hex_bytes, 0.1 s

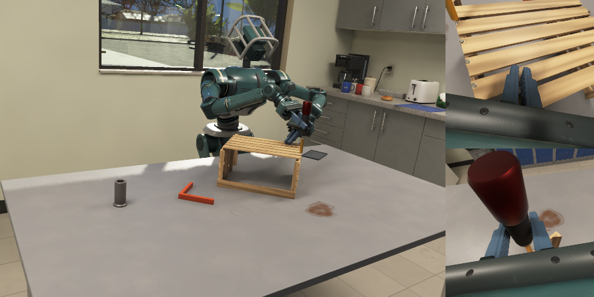R 349 310 1491, 64 49 -59, -69 3 -72, 29. L 317 419 1639, -57 56 -60, -72 1 70, 5. Base. Camera 589, 2 28 96, 100 -8 0

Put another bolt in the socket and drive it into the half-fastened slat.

7F77F8801800800800FFC800800800800800800EE0800800800
